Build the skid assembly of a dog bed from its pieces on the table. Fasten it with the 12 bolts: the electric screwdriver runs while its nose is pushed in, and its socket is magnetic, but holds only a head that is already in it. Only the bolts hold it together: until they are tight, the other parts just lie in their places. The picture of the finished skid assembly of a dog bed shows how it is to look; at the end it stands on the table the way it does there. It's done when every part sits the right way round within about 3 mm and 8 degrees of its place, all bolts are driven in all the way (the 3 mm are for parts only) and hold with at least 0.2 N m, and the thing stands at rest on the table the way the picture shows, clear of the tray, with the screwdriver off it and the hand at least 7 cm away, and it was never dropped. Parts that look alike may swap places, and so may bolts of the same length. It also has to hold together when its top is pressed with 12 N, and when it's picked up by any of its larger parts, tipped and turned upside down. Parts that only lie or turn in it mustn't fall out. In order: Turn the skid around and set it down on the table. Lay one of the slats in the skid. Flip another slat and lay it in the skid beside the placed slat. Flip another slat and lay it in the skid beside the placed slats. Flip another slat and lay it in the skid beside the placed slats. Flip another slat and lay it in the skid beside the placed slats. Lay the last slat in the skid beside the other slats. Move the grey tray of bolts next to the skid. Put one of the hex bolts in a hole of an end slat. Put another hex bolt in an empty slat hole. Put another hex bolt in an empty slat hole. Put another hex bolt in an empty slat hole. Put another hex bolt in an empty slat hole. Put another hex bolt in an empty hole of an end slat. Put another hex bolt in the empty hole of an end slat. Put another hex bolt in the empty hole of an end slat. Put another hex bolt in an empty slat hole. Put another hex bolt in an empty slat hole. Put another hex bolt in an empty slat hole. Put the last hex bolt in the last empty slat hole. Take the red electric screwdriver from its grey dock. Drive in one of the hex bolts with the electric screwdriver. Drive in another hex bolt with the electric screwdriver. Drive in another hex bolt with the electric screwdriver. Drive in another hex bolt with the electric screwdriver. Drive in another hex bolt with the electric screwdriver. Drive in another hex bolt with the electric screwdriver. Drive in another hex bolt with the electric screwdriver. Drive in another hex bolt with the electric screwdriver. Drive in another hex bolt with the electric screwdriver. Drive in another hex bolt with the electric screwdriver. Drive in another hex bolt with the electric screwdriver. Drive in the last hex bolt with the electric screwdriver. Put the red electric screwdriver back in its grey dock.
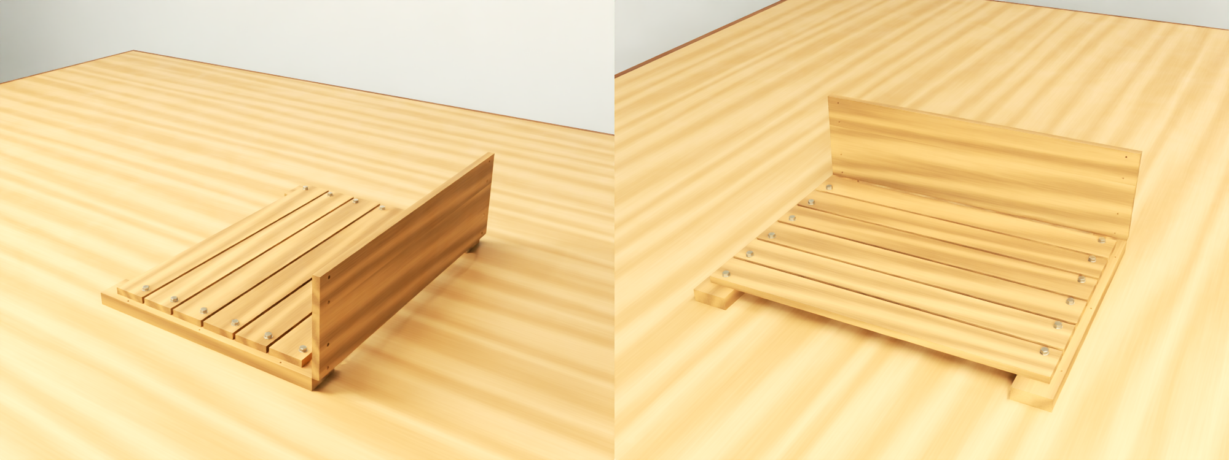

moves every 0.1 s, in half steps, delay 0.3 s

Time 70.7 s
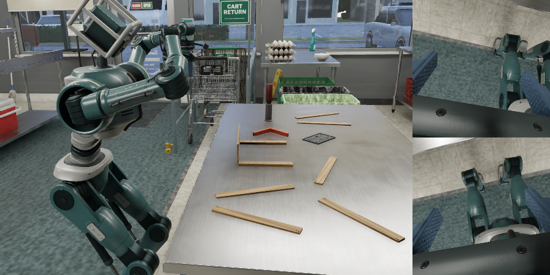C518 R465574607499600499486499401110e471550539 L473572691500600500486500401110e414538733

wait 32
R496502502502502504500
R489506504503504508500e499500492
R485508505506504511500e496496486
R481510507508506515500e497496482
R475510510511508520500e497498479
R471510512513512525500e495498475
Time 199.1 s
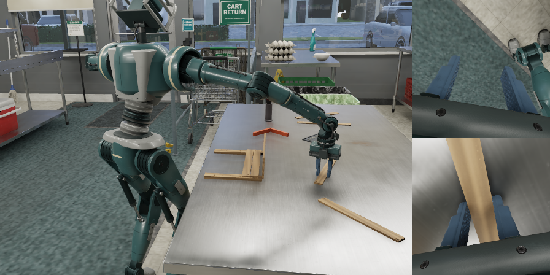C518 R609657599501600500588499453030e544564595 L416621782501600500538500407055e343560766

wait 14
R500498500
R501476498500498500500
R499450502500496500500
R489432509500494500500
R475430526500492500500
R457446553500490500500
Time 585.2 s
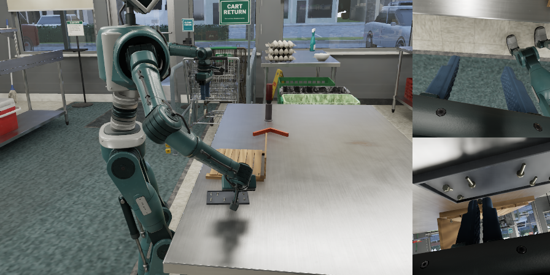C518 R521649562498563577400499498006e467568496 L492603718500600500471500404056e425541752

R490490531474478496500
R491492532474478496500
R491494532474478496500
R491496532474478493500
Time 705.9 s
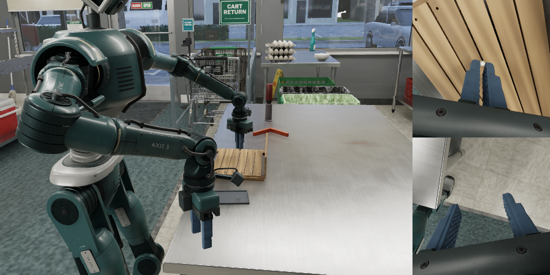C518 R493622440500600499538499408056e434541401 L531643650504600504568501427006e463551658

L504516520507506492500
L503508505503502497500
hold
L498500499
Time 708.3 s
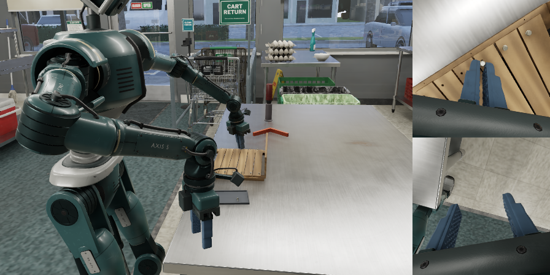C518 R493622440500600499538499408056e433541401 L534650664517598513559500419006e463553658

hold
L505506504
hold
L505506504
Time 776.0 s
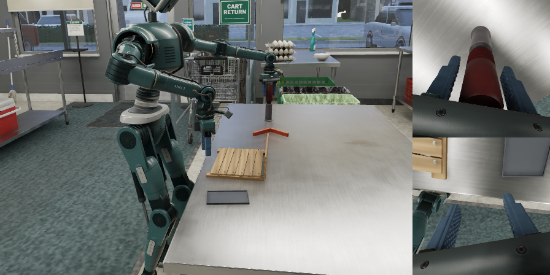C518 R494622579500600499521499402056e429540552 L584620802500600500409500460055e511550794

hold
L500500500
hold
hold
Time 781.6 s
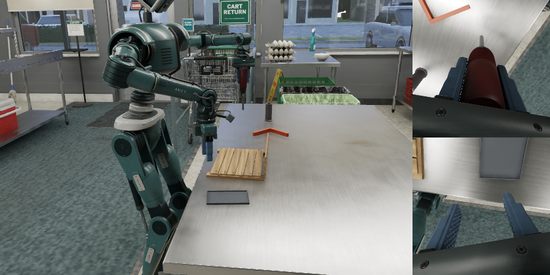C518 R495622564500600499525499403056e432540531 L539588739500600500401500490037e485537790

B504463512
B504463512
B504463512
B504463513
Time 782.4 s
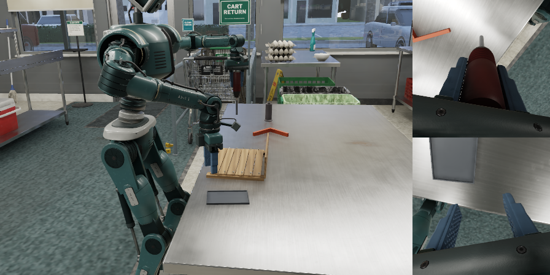C518 R499622537500600499533499405056e438540500 L529588715501600500402500482037e471537761

B503470510
B503473509
B503476508
B502479507
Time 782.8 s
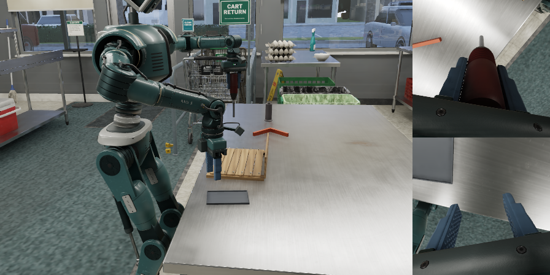C518 R501622525500600499536499407056e441540486 L525588704501600500402500479037e466537749

B502483506
B501486505
B501490503
B501494502
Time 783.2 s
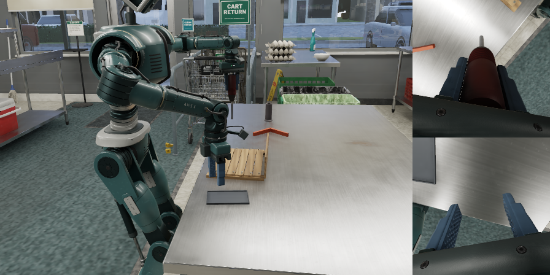C518 R503622516500600499538499407056e444540477 L523588696501600500403500476037e463537740

hold
hold
hold
hold
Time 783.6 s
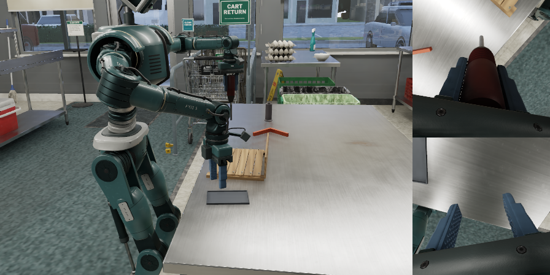C518 R504622513500600499539499408056e445540474 L522588693501600500403500475037e462537737

hold
hold
hold
hold
hold
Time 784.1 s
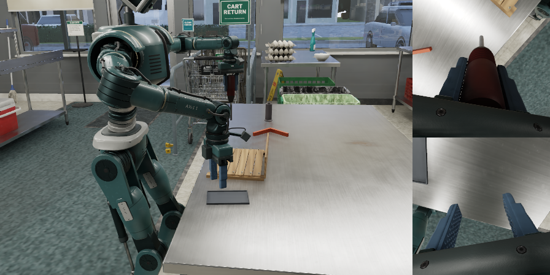C518 R504622513500600499539499408056e445540474 L522588693501600500403500475037e462537737

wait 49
R500500500500500500496
R501504520501500496500 L494508489500502500500
R505510549505502491492 L484522473500504500500
R509512576506504487500 L473540455500508500500
R510514593506504484494 L463554442500510500500
R509516603507504482500 L460560434502512501500
R511516604509504481495 L461558429502512501500
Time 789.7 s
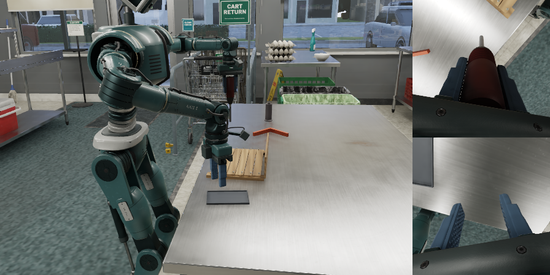C518 R505623521505600501538499407047e448542475 L520592689501600500403501477037e463538737

R512516603509504481500e558530531 L464550435500510500500
R513516604507504482495 L469540450500508500500
R513516604507504482500 L481522470500506500500
R512516603509504481495 L492506488
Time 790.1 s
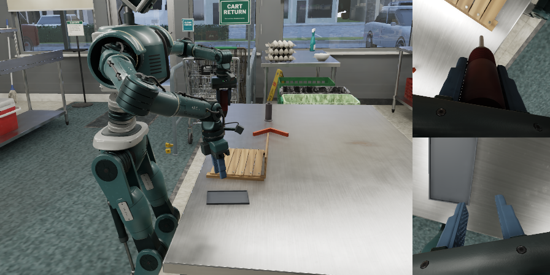C518 R507627543519598506535499406036e460549481 L511606675500600501401500486037e469545734

R510518601507504480500
R512520600506504481495e548554567 L500498500
R513520601506504481500
R512518605506504481494
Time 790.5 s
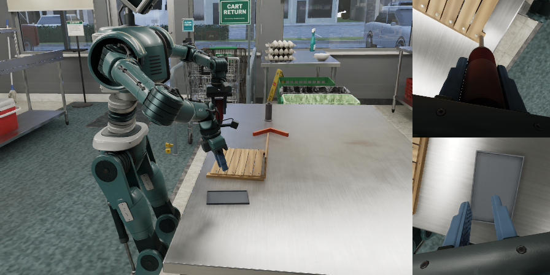C518 R510631566532594510532499405026e473560493 L507610669500600501401501490037e471548733

R509516606506504481500e532552586
R508514602506502481495
R507516599506502481500
R507518599506504481497e511544591
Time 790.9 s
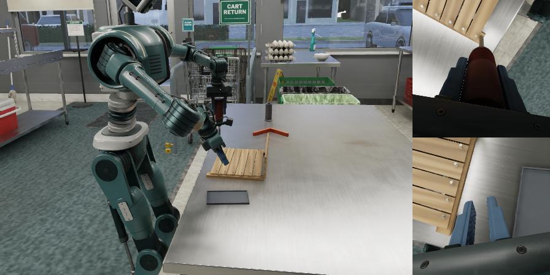C518 R513635589545588513529499404015e482572511 L507610669500600501401500490037e471547733

R510518601506504481500
R512518603506504481495e502534599
R510518599506504481500
R508522592506502481500
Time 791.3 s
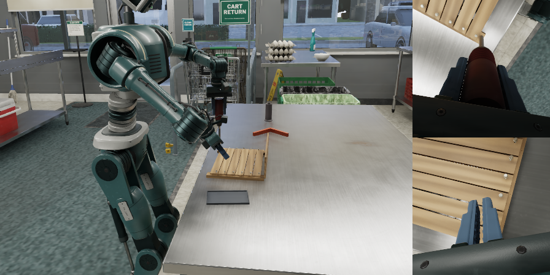C518 R515639612558580515526499403005e484582532 L507610669500600501401500490037e471547733

R505528568506502481500
R501536535504502483500e481518544
R499536510502502489500
R500526500501500496500
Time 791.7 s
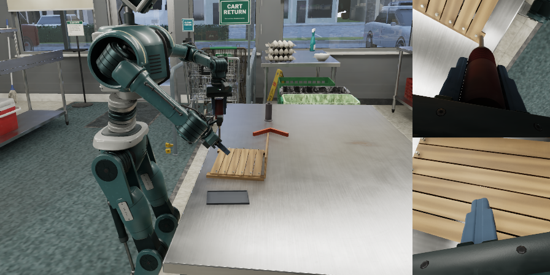C518 R517643633569570516523500403000e481589552 L507610669500600501401500490037e471547733

R498518499
R498516499
R500512500
hold
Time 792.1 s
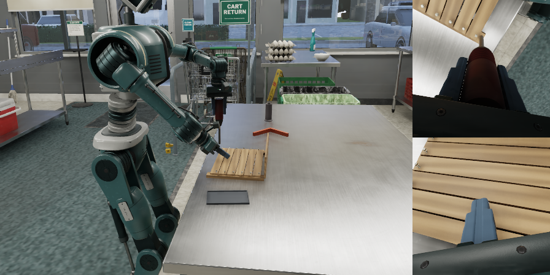C518 R517650636574565516522500402000e478591555 L507610669500600501401501490037e471547733

R500512494
hold
hold
hold
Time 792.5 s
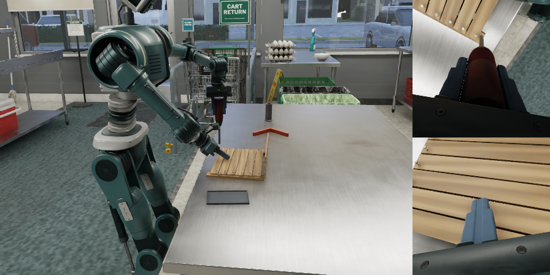C518 R517650636575564517522500402000e478591555 L507610669501600501401501490037e471547733

hold
hold
hold
hold
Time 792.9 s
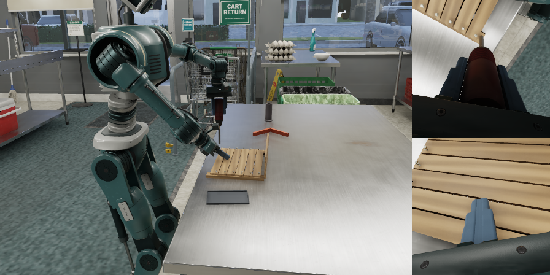C518 R517650636575564517522500402000e478591555 L507610669500600501401501490037e471547733

hold
hold
hold
hold
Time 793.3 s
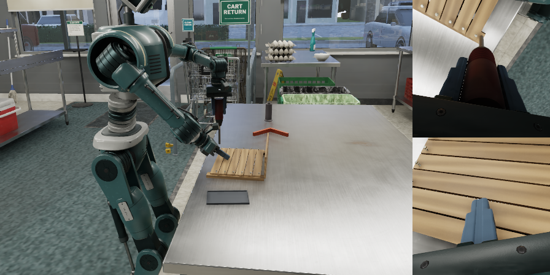C518 R517650636575564517522500402000e478591555 L507610669500600501401501490037e471547733

hold
hold
hold
L505504504
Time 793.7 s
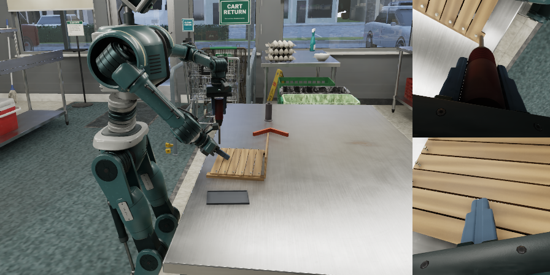C518 R517650636575564517522500402000e478591555 L507610669501600501401501490037e471547733

L511512509
L515516510
L515514510
L508508507
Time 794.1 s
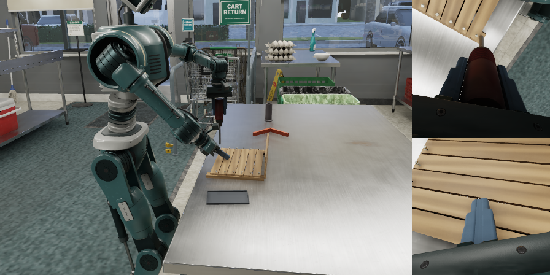C518 R517650636575564517522500402000e478591555 L508612670501600501401501490037e470547733

L503502503
hold
hold
L500498500
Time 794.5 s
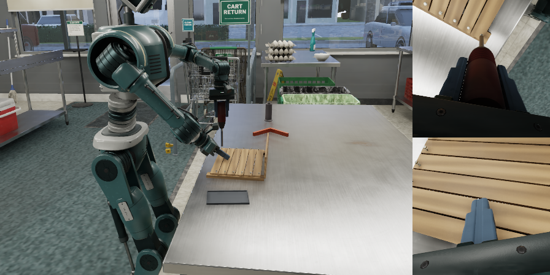C518 R517650636575564517522500402000e478591555 L510614671500600501401501490037e470548733

hold
hold
hold
hold
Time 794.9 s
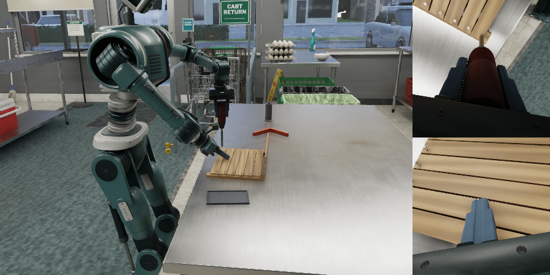C518 R517650636575564517522500402000e478591555 L510614671501600501401501490037e470548733

hold
hold
hold
hold
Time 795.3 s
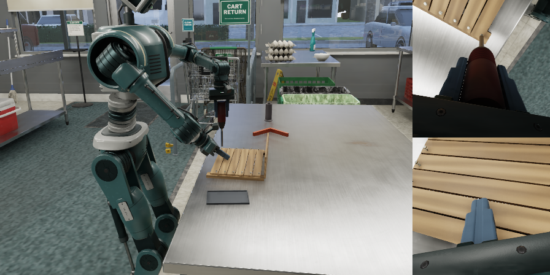C518 R517650636575564517522500402000e478591555 L510614671500600501401501490037e470548733

hold
L501498498
L501500496
hold
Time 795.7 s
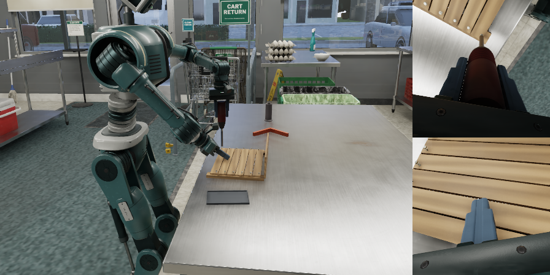C518 R517650636575564517522500402000e478591555 L510614671500600501401501490037e470548733

L500502500
L500504500
L500504500
L501502498
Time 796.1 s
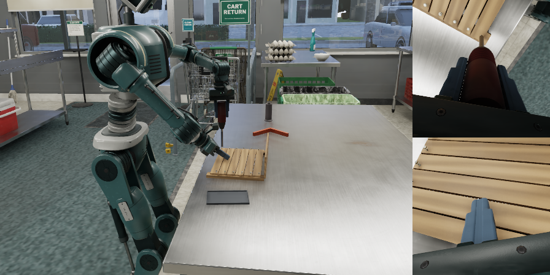C518 R517650636575564517522500402000e478591555 L510614671500600501401501490037e471548733

L503504500
L502508501
L502512501
L502514501
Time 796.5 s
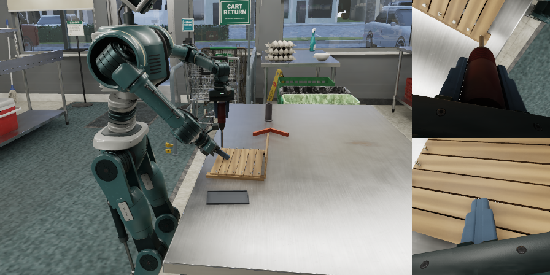C518 R517650636575564517522500402000e478591555 L510615671500600501401500490037e471549732

L500514500
L500512500
hold
L500510503
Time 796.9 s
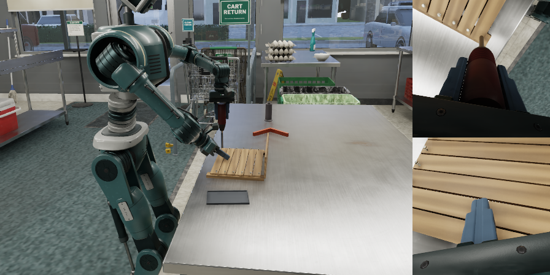C518 R517650636575564517522500402000e478591555 L510616671500600501401500490037e471549732

hold
hold
hold
L500510500
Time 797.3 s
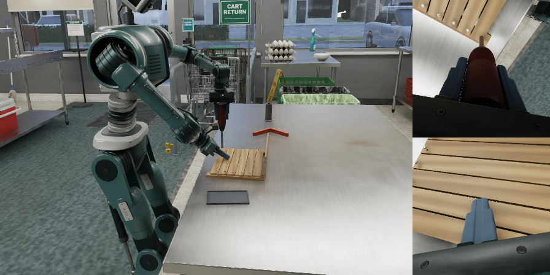C518 R517650636575564517522500402000e478591555 L510617671501600501401501490037e471549732

hold
hold
hold
L502510501
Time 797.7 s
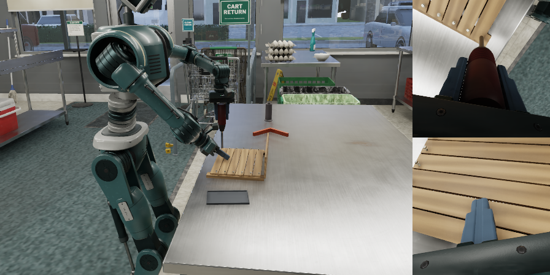C518 R517650636575564517522500402000e478591555 L510617671501600501401501490037e471549732

hold
L500510500
hold
L499510502
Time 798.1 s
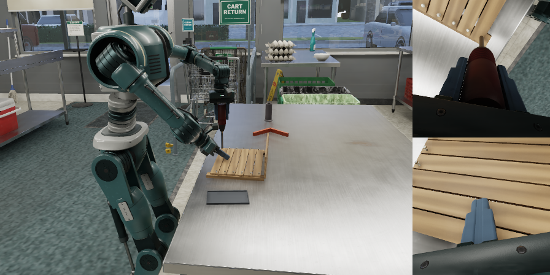C518 R517650636575564517522500402000e478591555 L510617671500600501401500490037e471549732

hold
hold
L500510500
hold
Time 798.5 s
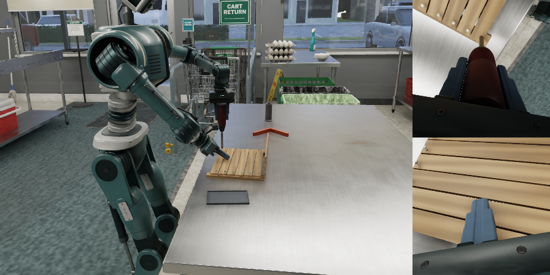C518 R517650636575564517522500402000e478591555 L510617671501600501401501490037e471549732

hold
hold
hold
L502510501
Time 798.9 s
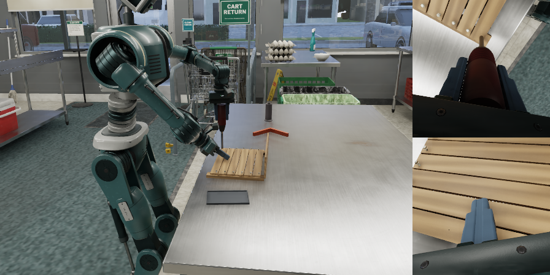C518 R517650636575564517522500402000e478591555 L510617671501600501401501490037e471550732

hold
hold
hold
L500510500
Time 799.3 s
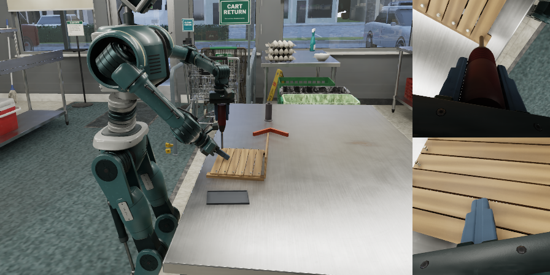C518 R517650636575564517522500402000e478591555 L510618671500600501401500490037e471550732

hold
hold
L500510500
hold
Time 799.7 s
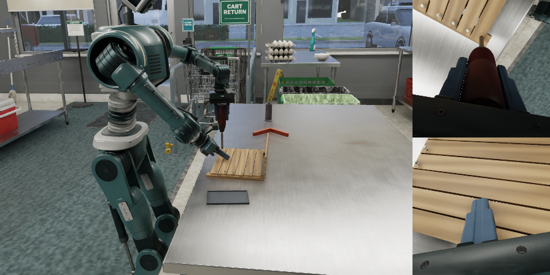C518 R517650636575564517522500402000e478591555 L510618671500600501401500489037e471550732

hold
hold
hold
hold
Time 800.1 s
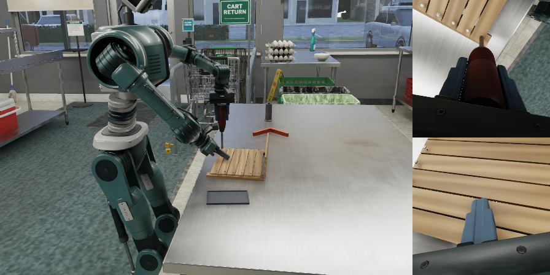C518 R517650636575564517522500402000e478591555 L510618671500600501401501489037e471550732

L500512500
hold
hold
hold
hold
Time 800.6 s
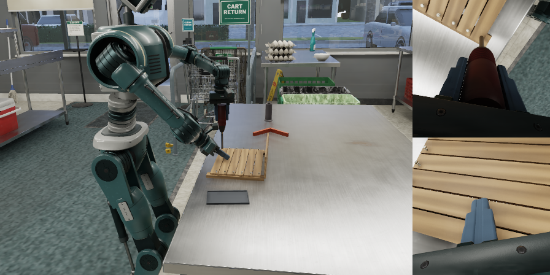C518 R517650636575564517522500402000e478591555 L510618671500600501401501489037e471550732

hold
hold
hold
hold
hold
